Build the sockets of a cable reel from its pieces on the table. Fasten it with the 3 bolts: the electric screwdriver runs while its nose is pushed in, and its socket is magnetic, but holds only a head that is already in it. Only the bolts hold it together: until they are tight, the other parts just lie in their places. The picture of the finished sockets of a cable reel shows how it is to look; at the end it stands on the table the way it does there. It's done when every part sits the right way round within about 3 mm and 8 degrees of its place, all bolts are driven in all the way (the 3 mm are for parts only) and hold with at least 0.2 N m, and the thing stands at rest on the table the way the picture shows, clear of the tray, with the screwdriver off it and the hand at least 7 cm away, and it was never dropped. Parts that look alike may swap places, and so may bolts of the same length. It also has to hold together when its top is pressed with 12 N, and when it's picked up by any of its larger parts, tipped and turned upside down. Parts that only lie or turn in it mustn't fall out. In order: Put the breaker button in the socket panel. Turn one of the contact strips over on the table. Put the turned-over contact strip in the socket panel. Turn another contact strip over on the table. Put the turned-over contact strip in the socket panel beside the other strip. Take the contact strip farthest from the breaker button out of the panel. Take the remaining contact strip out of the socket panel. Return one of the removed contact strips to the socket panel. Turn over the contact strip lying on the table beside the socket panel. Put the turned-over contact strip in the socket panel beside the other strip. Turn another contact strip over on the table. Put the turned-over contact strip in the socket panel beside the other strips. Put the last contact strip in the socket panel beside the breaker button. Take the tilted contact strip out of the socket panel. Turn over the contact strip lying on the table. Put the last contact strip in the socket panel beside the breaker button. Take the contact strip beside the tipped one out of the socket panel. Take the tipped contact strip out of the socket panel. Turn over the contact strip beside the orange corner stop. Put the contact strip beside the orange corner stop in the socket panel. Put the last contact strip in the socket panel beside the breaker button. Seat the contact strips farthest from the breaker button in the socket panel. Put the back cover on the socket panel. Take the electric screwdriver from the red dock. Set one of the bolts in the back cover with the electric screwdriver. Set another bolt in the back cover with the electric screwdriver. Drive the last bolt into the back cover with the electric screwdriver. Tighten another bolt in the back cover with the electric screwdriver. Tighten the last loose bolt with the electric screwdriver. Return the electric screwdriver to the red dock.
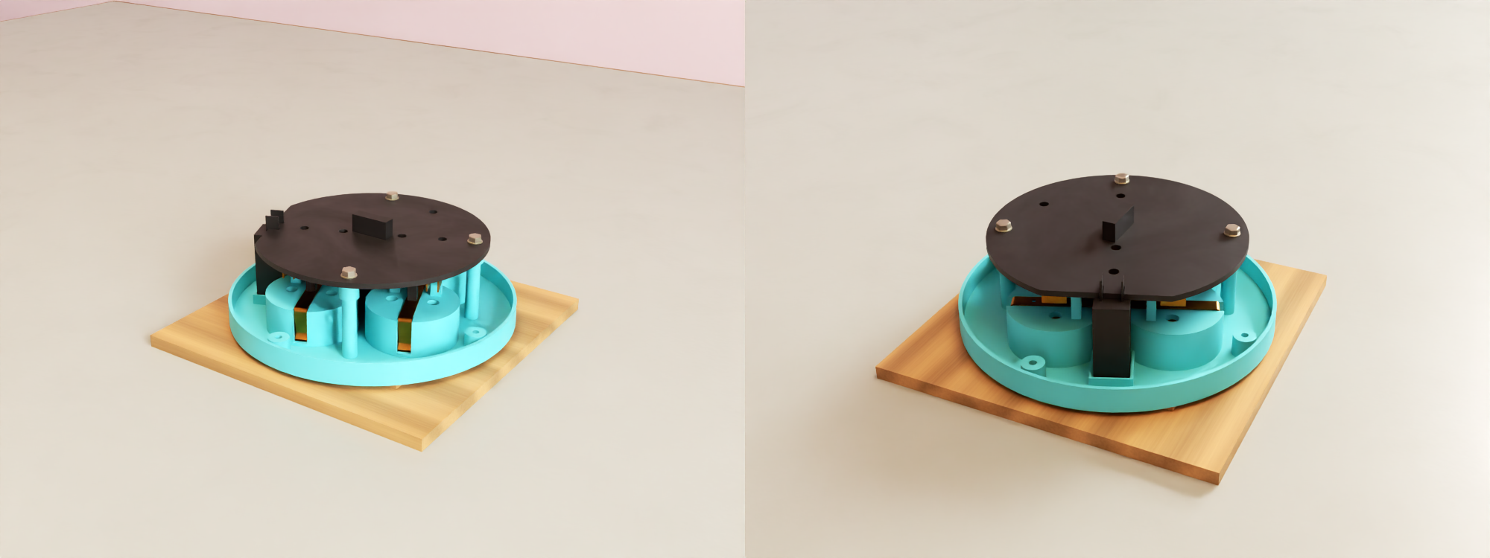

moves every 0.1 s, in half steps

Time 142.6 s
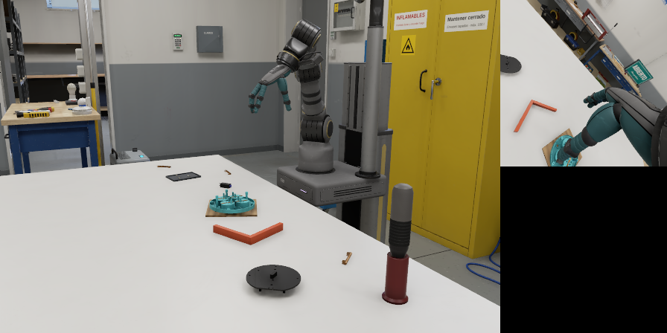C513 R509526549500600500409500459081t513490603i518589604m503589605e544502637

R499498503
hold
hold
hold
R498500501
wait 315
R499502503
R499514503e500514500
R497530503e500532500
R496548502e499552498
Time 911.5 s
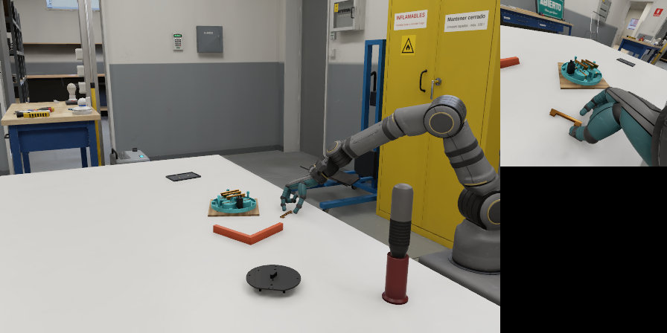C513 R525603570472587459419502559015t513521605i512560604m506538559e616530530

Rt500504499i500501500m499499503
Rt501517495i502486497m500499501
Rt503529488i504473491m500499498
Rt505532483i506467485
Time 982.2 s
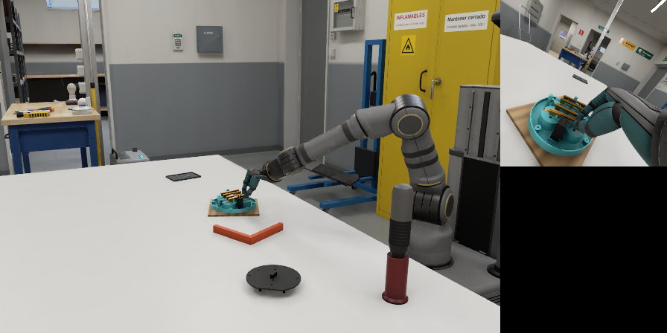C513 R492592576457589517471469590000t513533604i514547605m506538554e590528520

R497498503478510487500
R497498503472508485500
R497498503472508483500
R497498503474508485500
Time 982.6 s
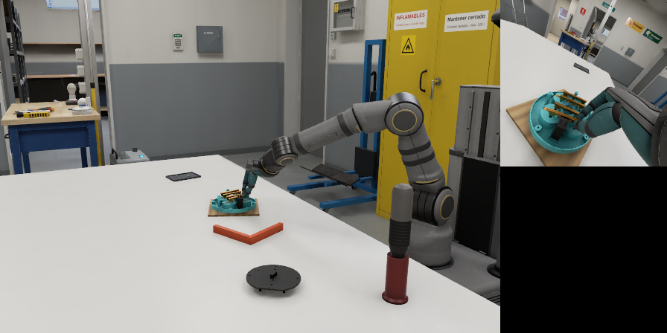C513 R492592577464593507473482595000t513533604i514547605m506538554e588528527

R497498503479508485500
R497498503481506484500t502505499
R497500503479506485500
R497500503477506486500
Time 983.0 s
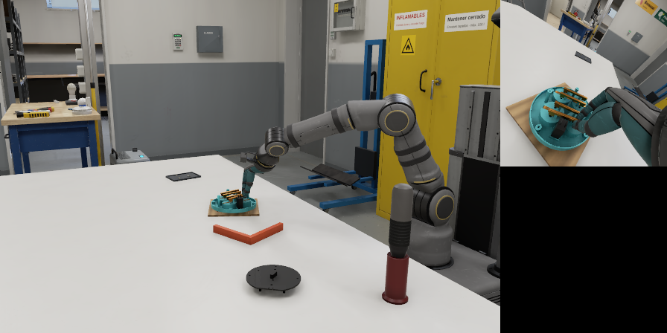C513 R492592577474596495477498597000t513532604i514546605m506538554e585528530

R496500502487498490500t501506498
R497500499506488498500
R500500496524480505500
R502500495534480510500
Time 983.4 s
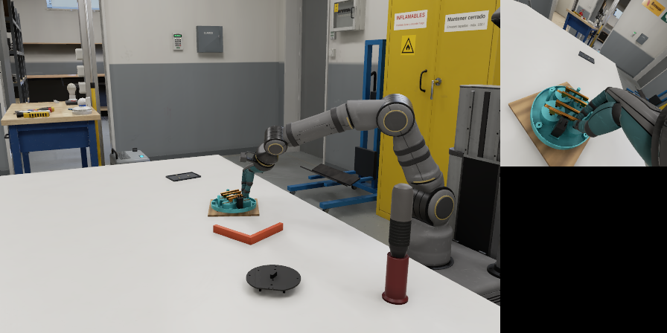C513 R492592577475597497471495596000t513533604i514546605m506538554e585529530

R502500495524488505500
R500500500499498498500
R497500503478508489500
R496500506466514486500
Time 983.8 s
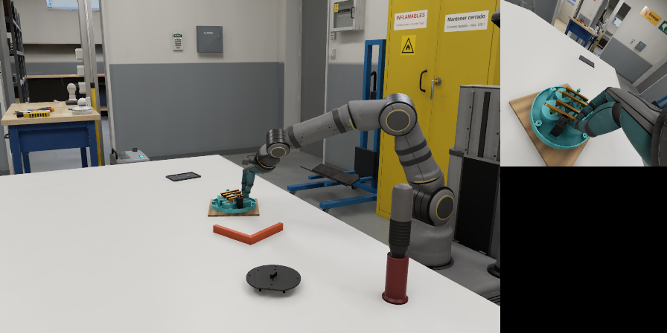C513 R492593577476597497470495595000t513533604i514546605m506538554e586528530

R497498503478508489500
R498498501501498497500
R501498497522488506500
R502498495535484512500
